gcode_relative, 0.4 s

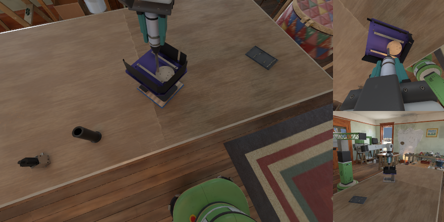R 805 97 276, 0 1 -100, -52 -85 0, 36. Base. Head -20 68. Camera 495 176 514, 34 -13 -93, -34 -94 0

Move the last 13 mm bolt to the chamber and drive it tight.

G91 G1 X24.4 Y-4.1 Z33.9 A0.0 B0.0 C0.0 S0.5
